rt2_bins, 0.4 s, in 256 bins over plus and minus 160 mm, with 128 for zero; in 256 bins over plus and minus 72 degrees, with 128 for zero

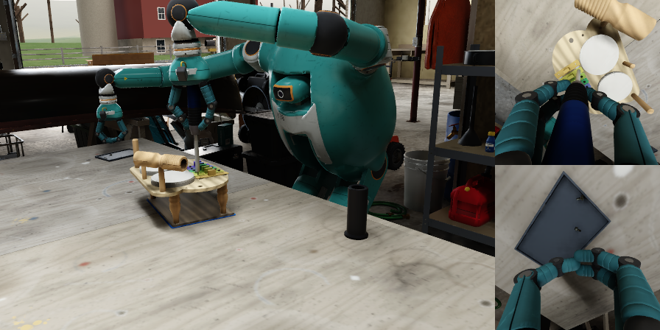R 514 -557 41, 0 0 -100, 81 -58 0, 0, tips 0 -5 128, 12 4 129, -12 4 130. L 590 155 212, -4 1 -100, 69 -72 -4, 17, tips 0 18 145, 12 -18 146, -12 -14 147. Base. Camera 1105 1008 383, -59 -76 -26, -79 62 -3

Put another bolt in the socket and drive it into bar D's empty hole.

0 128 128 128 128 128 128 254 128 128 128 128 128 128 128 128 128 126 128 129 128 128 128 251 128 128 127 128 128 128 128 128 128 128 128 128
